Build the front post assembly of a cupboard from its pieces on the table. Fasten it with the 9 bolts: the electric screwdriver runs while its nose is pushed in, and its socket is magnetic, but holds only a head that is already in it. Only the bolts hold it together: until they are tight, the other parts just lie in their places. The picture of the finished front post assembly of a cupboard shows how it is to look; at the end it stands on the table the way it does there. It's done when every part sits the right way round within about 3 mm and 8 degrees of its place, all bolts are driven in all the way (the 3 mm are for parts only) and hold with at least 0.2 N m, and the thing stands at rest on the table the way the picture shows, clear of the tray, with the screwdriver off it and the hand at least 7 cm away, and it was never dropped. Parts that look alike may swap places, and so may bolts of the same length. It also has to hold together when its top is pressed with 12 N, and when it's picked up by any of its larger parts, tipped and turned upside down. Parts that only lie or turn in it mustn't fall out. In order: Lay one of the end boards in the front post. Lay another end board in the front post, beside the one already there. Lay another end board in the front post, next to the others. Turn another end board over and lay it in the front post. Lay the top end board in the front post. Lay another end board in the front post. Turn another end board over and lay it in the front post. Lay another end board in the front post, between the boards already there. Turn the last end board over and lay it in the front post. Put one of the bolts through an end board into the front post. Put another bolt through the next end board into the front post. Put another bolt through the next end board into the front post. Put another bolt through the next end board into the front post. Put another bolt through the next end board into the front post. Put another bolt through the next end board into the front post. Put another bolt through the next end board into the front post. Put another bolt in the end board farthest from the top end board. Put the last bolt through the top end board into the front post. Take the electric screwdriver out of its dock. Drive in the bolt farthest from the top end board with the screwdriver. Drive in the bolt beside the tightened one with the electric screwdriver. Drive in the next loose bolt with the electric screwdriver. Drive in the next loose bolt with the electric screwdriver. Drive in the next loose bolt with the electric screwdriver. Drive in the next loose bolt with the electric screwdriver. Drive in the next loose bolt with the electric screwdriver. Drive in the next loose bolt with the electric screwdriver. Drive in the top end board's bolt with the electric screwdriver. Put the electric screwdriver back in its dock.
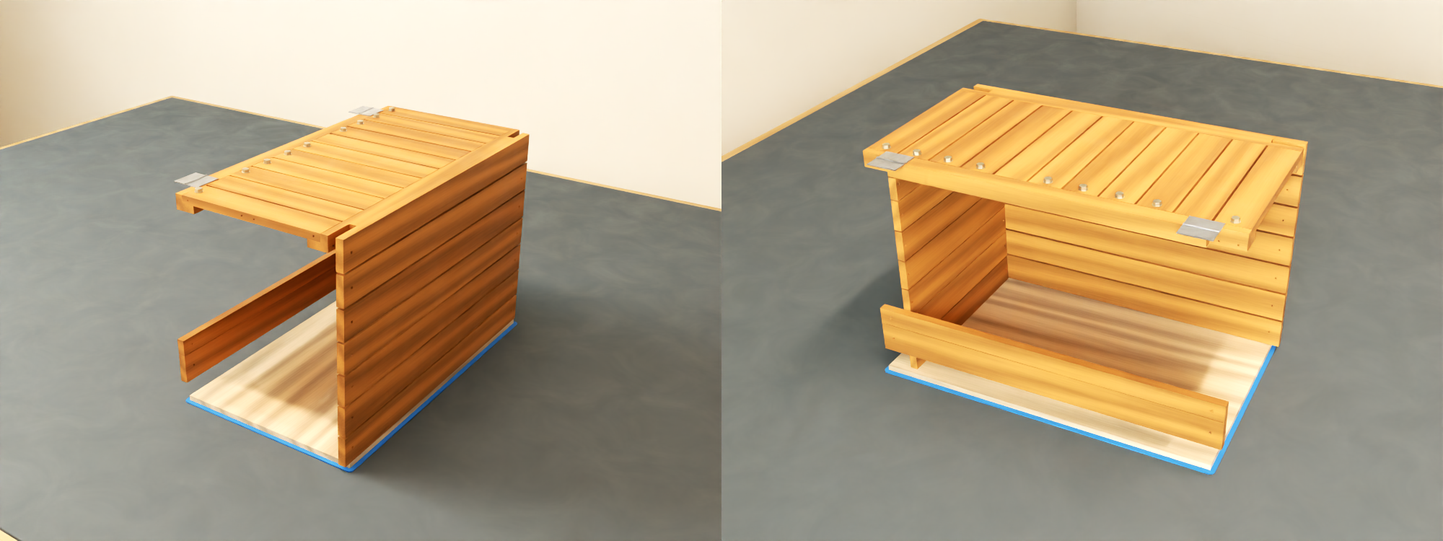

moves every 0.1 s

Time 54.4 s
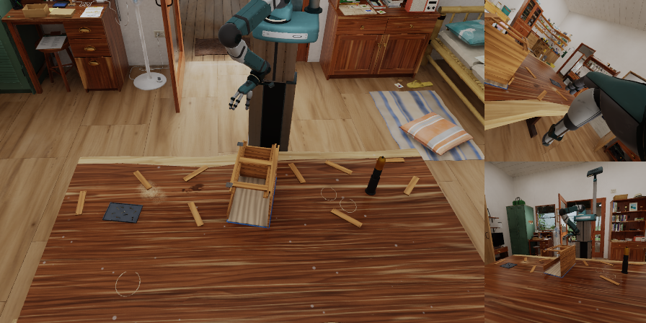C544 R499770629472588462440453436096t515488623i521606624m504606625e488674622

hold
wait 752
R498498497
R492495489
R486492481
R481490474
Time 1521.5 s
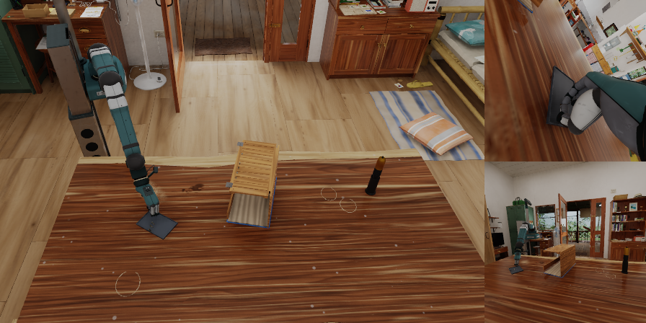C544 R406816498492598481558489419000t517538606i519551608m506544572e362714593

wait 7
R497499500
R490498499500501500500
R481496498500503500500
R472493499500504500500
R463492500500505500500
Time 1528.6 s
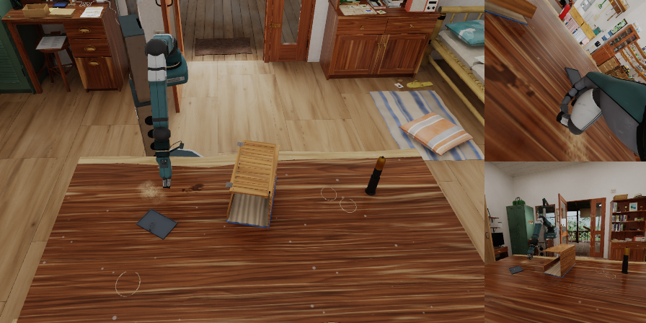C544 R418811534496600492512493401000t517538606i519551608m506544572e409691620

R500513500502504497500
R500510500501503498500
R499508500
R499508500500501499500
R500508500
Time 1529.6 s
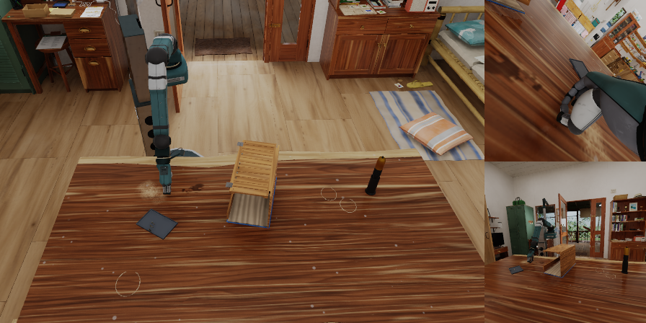C544 R419821534500600494507494400000t517538606i519551608m506544572e409699617

R500501500
hold
hold
hold
hold
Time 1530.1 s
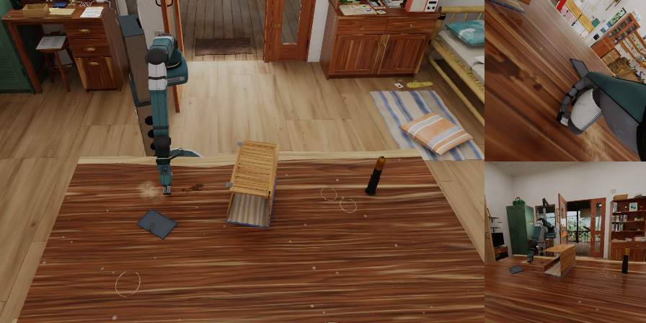C544 R419821534500600494507494400000t517538606i519551608m506544572e409699617

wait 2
Rt500501500i500499500
Rt500498500i500502500
Rt500495500i500504500
Rt500496500i499505500
Rt500500501i499505500m500500501
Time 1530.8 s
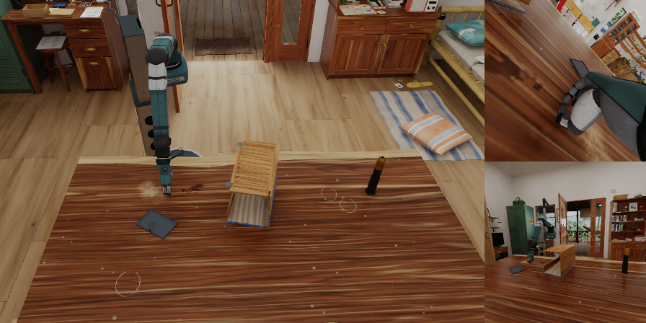C544 R419821534500600494507494400000t517535606i519555608m506544572e409699617

hold
Rm500500501
Rm500500501
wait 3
R500498500
R500495500
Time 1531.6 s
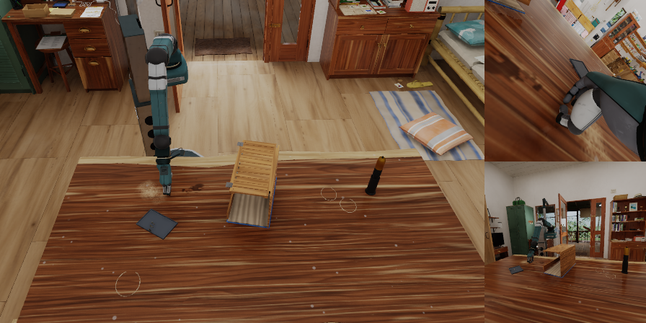C544 R419820534500600494507494400000t517536607i518558608m506544574e409699617

R499492500
R499489501
R499491501
R500496500t500499500
hold
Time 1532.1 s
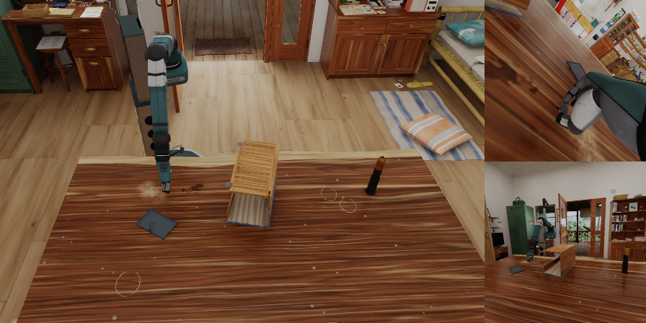C544 R418817534500600494507494400000t517536607i518558608m506544574e409696618

R500499500
hold
hold
hold
hold
R500500500
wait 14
R499499500
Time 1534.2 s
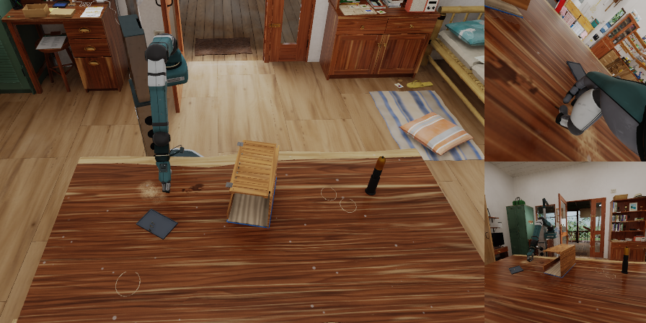C544 R418816534500600494507494400000t517535607i518558608m506544574e409695618

R496496501498502499500
R493492502496504497500t500500499i500499499
R493491501495504497500t500501500i500499500
R493493501495503498500i500500501
R496496500497502499500i500500501
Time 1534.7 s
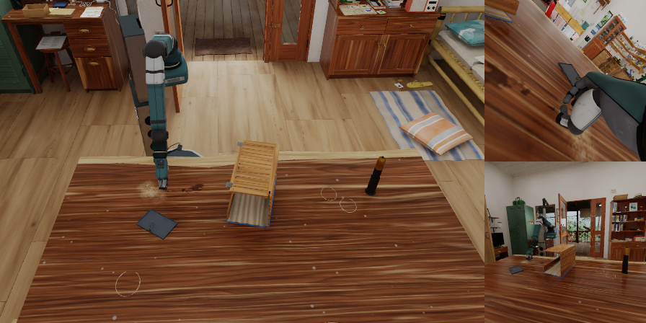C544 R415813534503599487501487401000t517536607i518558608m506544574e408692619

R498498500
hold
Ri500500499
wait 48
R504503500
R510508499500499500500
R511511499500498500500
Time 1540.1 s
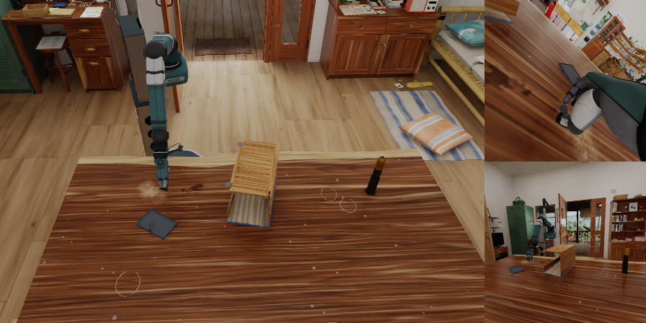C544 R417814534504599487501487401000t517536607i519558608m506544574e408693619

R508510500
R504509501
R502508501
R501508501
R500508501
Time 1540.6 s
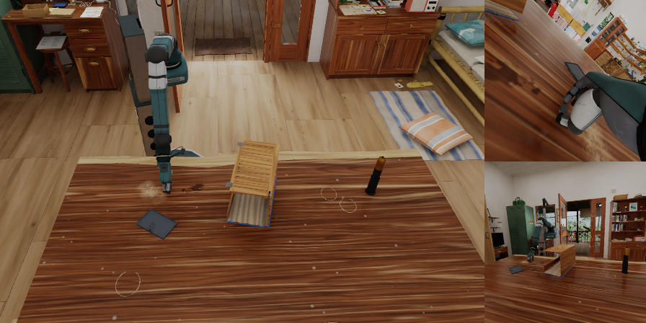C544 R419819534504599487502487401000t517536607i519558608m506544574e409698618

R500506500
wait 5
Rt501499499
hold
hold
hold
Rt500500501
hold
hold
Rt499501500
hold
hold
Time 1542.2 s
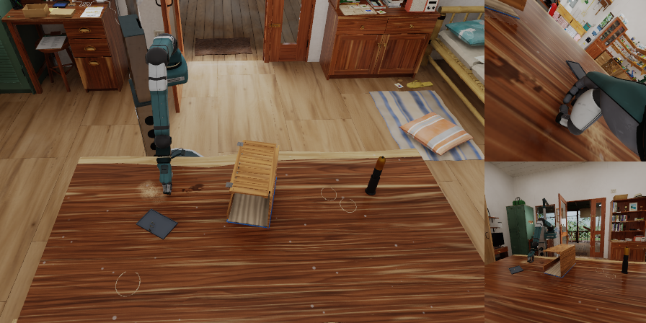C544 R419821534504599487502487401000t517537606i519558608m506544574e409699617

Rt500501500i500498500
Rt500503500i500495500
Rt500503500
Rt500504500i500495500
Rt500503500i500497500
Rt500501500i500499500
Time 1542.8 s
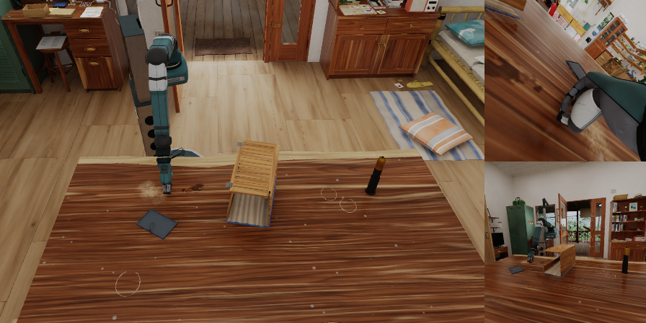C544 R419821534504599487502487401000t517540607i519553608m507544574e409699617

Rt501501498i501498498m500500499
Rm500500497
Rt500502499i500497499
Rm500500497
Rm500500497
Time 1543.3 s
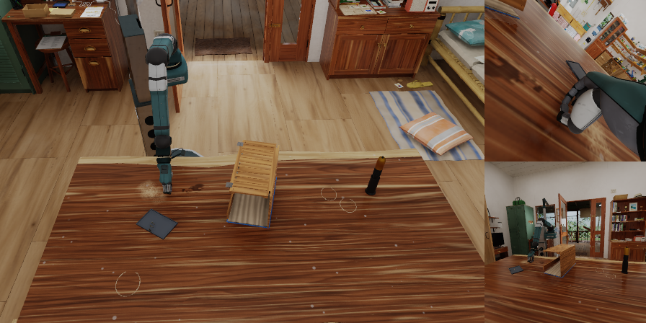C544 R419821534504599487502487401000t517539606i519552608m507544571e409699617

hold
hold
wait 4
R500498500t500502499i500498499
R500496500t500501499i500499499m500500501
R500495500
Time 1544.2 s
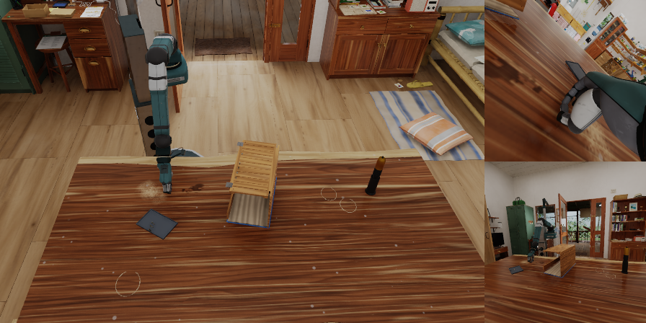C544 R419820534504599487502487401000t517539607i519552608m507544569e409698617

R500494501m500500502
R500493500
R501494500
Rm500500501
hold
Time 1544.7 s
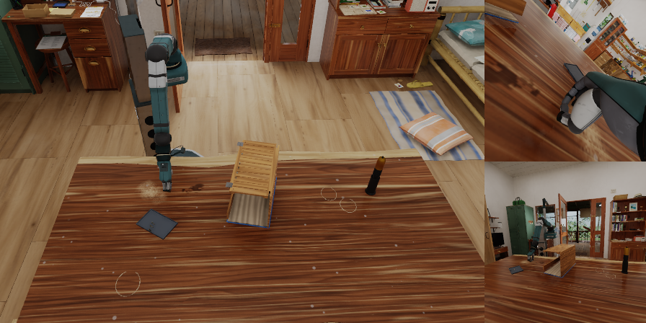C544 R419817534504599487502487401000t517539606i519552608m507543571e409696618

R500500500
hold
hold
Rm500500501
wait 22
R500499500
R500493500
R500485500500499501500
R504476500499497502500
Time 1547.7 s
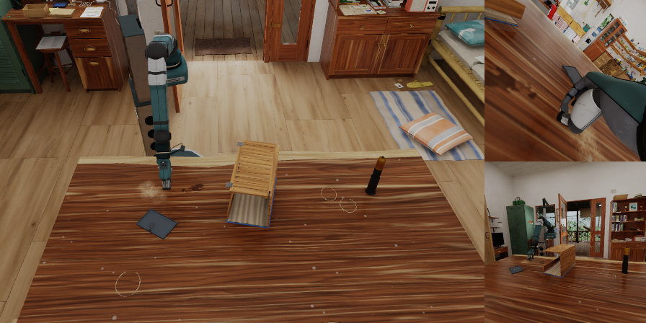C544 R419813534503599487504486401000t517539606i519552608m507543572e409693619

R509470499498495503500
R514464499497493504500
R519459500497491505500
R523456501496490506500
R524456501496489506500
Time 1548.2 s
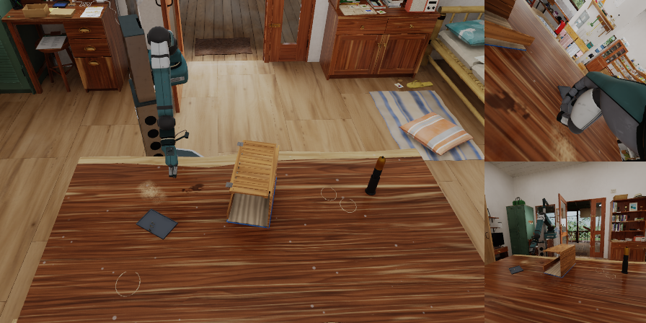C544 R428792533497598480520481404000t517539606i519552608m507543572e413680626

R524456501496489507500
R524457502496489507500
R525459502495489507500
R527463502494488507500
R529469503494488508500
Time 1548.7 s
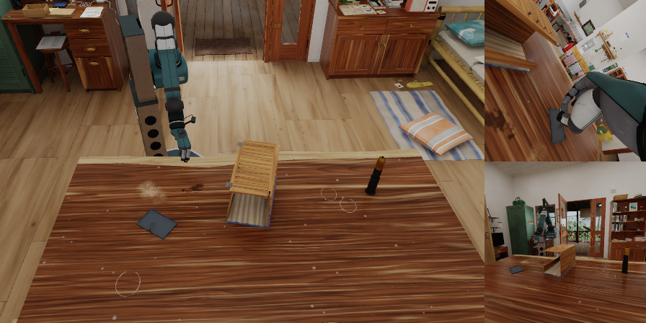C544 R441770534489595469543477413000t517539606i519552608m507543572e417667636

R531475504493487508500
R532482505493487508500
R531487505493487509500
R530493505492487509500
R530497504491487509500
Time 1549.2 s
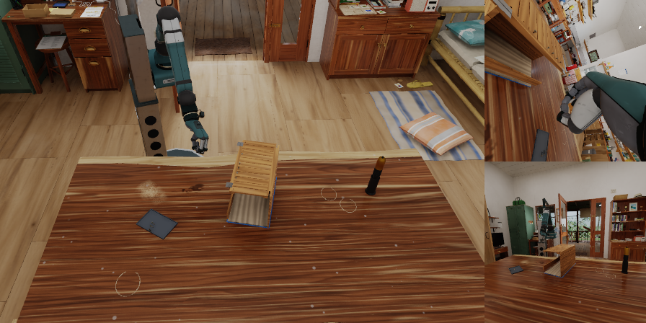C544 R457762535483587454566475429000t517539606i519552608m507543572e423664640

R531499504492487509500
R532499505492488508500
R533500507491488508500
R533501510491487508500
R533501511490487508500
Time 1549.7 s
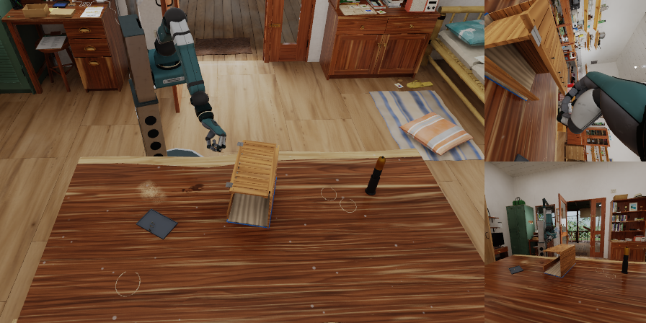C544 R474762537482575436584479451000t517539606i519552608m507543572e430666641

R532500511490488508500
R531501511490488508500
R531503511490488508500
R531504511490489508500
R531503511490489508500
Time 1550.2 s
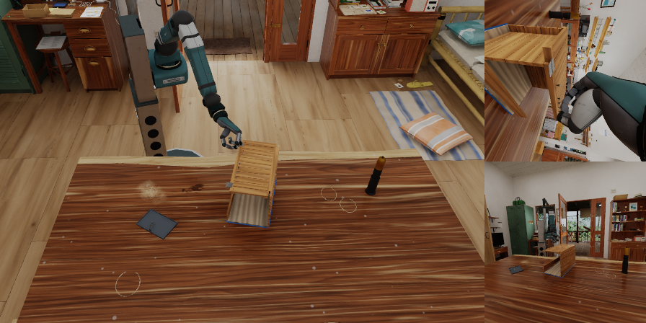C544 R490762542487559420595486474000t517539606i519552608m507543572e437669642

R529502511490490507500
R526501510491492505500
R520502509494494504500
R515503508496495503500
R509504505497497502500
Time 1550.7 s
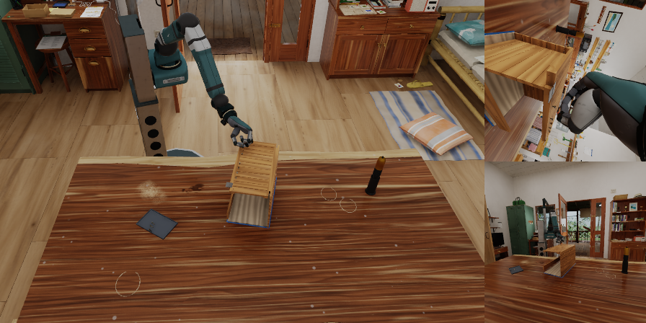C544 R502763546492548413599493487000t517539606i519552608m507543572e443672642

R505507503
R503509501499499500500
R501510501
R500507501
hold
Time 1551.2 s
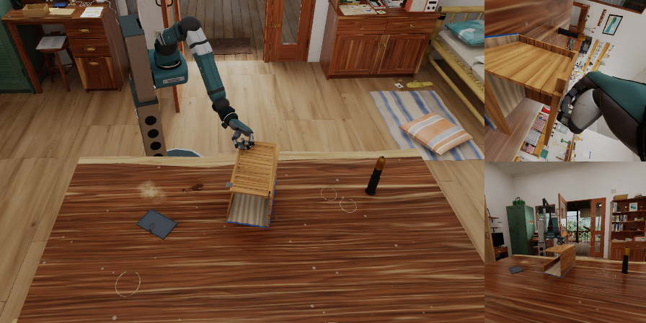C544 R502767546493547412599493488000t517539606i519552608m507543572e444674641

R500500500
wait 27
R500501499
hold
hold
R500500500
hold
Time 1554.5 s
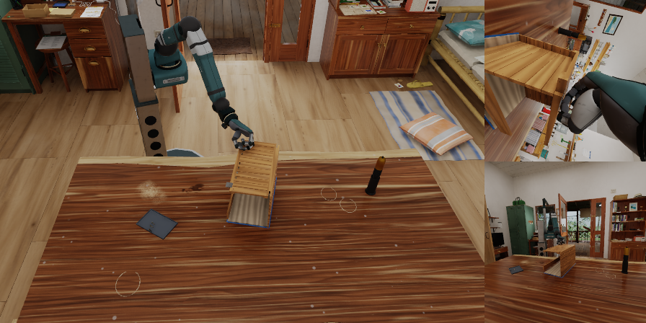C544 R503767546493547412599493488000t517539606i519552608m507543572e444675641

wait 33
Rt500501500
Rt500499500i500501500
Rt500497500i500503500
Rt500495500i499505500
Rt499487500i498514500m500500501
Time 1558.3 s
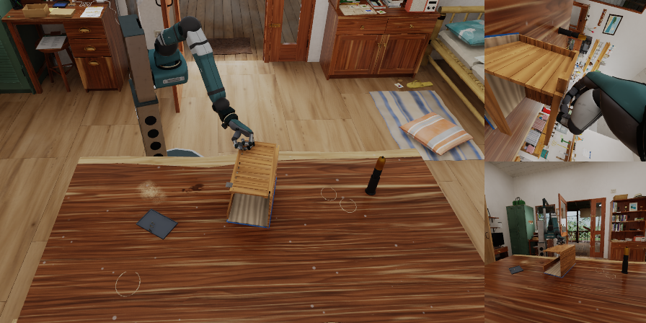C544 R503767546493547412599493488000t517537606i519555608m507543572e444675641

Rt500488501i498515500m500500502
Rt500491501
Rt500496500
Ri500501500
hold
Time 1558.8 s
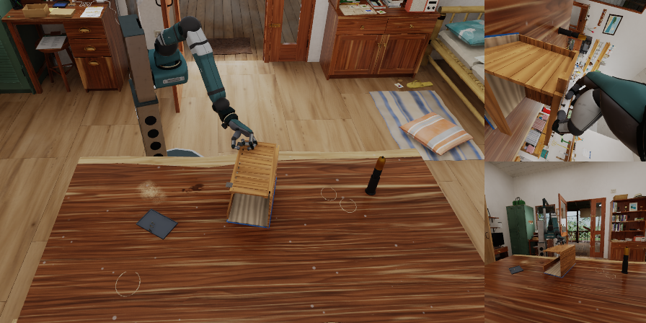C544 R503767546493547412599493488017t517524607i517570608m507543574e444675641

hold
hold
hold
hold
hold
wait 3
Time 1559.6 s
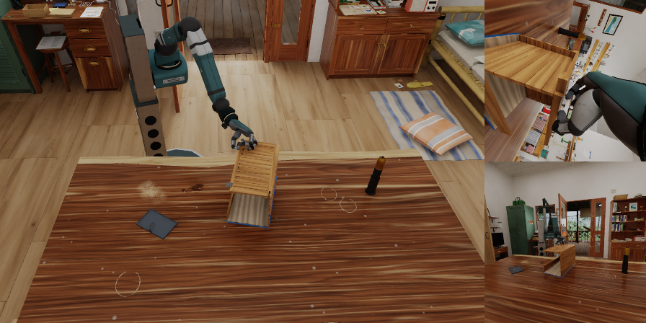C544 R503767546493547412599493488017t517524606i517570608m507543574e444675641

hold
hold
hold
hold
hold
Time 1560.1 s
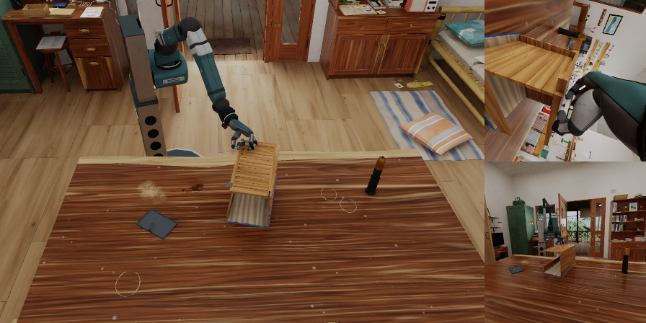C544 R503767546493547412599493488017t517524606i517570608m507543574e444675641

hold
hold
hold
hold
hold
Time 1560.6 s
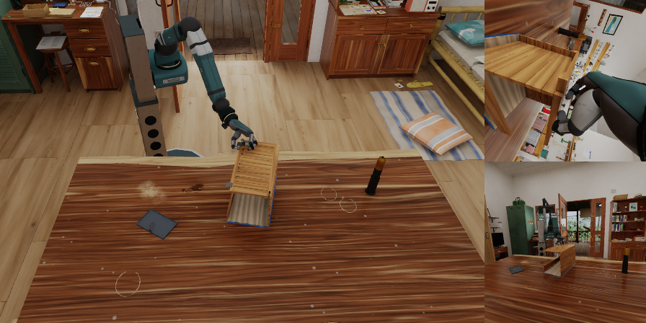C544 R503767546493547412599493488017t517524606i517570608m507543574e444675641

hold
hold
hold
hold
hold
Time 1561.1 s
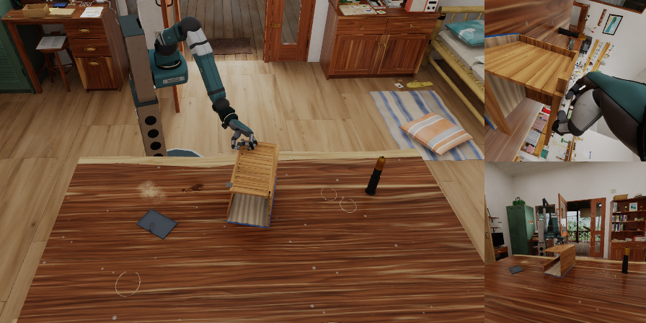C544 R503767546493547412599493488017t517524606i517570608m507543574e444675641

hold
hold
hold
hold
hold
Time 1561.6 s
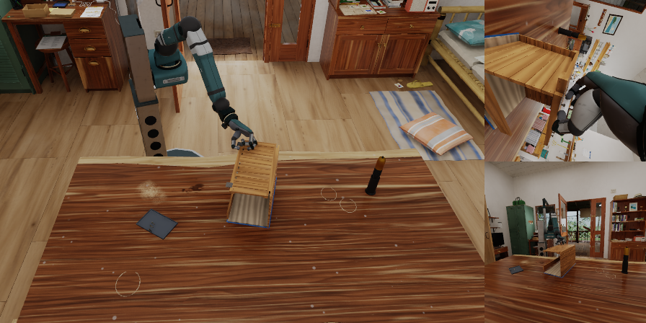C544 R503767546493547412599493488017t517524606i517570608m507543574e444675641

hold
hold
hold
hold
hold
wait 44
